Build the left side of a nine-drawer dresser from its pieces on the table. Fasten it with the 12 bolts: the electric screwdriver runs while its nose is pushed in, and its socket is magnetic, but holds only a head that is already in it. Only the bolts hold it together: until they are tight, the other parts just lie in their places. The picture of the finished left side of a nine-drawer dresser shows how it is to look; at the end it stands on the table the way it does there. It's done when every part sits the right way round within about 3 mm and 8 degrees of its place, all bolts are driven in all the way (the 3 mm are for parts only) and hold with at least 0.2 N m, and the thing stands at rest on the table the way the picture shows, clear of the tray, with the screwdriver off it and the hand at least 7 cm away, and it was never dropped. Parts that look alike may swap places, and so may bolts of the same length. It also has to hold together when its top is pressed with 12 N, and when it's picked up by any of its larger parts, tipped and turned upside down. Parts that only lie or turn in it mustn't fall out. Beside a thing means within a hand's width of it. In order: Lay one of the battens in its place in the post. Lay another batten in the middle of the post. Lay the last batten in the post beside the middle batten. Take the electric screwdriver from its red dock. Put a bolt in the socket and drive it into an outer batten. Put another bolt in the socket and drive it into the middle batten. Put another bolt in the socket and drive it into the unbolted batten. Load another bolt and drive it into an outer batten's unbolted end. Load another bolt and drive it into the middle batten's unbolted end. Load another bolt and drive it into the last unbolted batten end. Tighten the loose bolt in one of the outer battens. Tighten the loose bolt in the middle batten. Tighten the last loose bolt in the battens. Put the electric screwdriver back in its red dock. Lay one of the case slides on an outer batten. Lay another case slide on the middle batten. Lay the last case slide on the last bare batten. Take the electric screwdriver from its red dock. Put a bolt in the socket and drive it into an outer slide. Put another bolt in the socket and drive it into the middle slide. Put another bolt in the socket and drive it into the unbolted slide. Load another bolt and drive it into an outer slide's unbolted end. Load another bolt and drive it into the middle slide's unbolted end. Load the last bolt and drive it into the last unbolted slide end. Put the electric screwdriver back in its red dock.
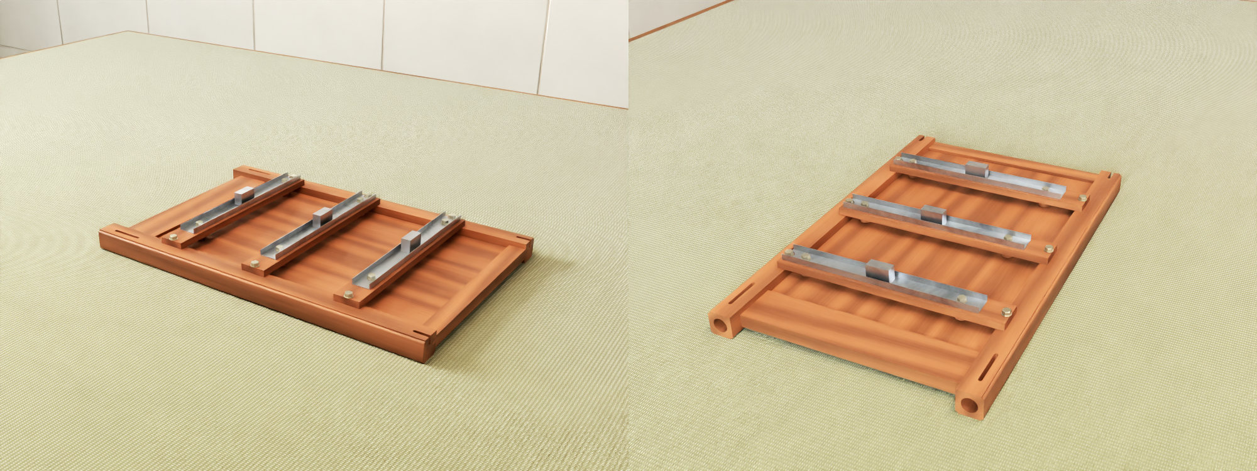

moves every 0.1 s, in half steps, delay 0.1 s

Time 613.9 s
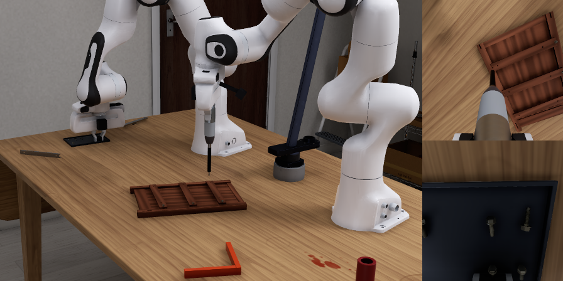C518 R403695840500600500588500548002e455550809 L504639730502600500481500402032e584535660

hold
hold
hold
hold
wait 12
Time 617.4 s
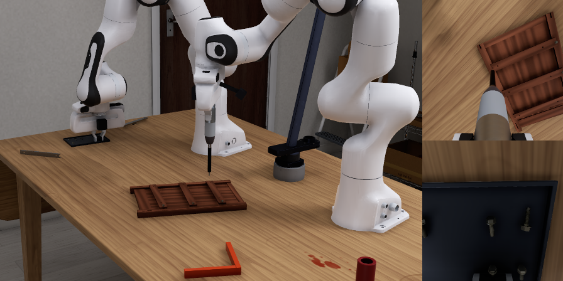C518 R403695840500600500588500548002e455550809 L504640730502600500481500402032e584535660

L500510500
L502510501e502498513
L502510501
L500508500
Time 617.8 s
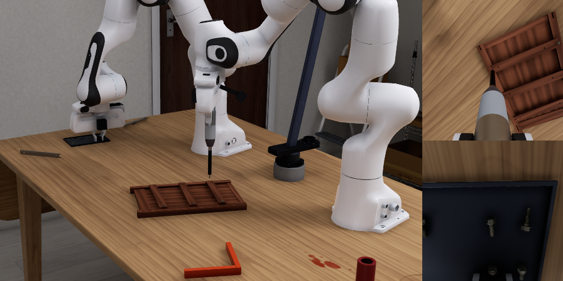C518 R403695840500600500588500548002e455550809 L504642730502600500481500402032e584535663

L500504500
L500502500
L502502501
hold
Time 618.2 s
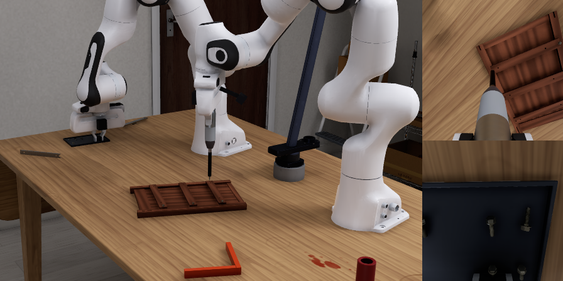C518 R403695840500600500588500548002e455550809 L505643730502600500481500402032e584534664

hold
hold
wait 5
L498498499
hold
